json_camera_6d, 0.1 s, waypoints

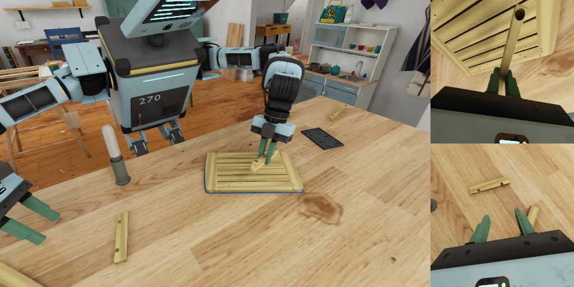R -362 176 480, 61 67 43, 17 42 -89, 53. L 147 46 676, -17 92 35, 82 33 -48, 13. Base. Camera 506, -1 -84 -55
{"right": {"position": [-0.362, 0.176, 0.480], "rotation": [0.777, -0.613, -0.142, 0.170, 0.422, -0.890], "gripper": 0.053}, "left": {"position": [0.147, 0.046, 0.676], "rotation": [0.554, -0.205, 0.807, 0.815, 0.329, -0.477], "gripper": 0.013}, "base": [0.000, 0.000, 0.000]}

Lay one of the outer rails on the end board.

{"right": {"position": [-0.372, 0.182, 0.480], "rotation": [0.810, -0.552, -0.196, 0.091, 0.450, -0.888], "gripper": 0.051}, "left": {"position": [0.157, 0.040, 0.680], "rotation": [0.492, -0.262, 0.830, 0.861, 0.291, -0.418], "gripper": 0.000}, "base": [0.000, 0.000, 0.000]}
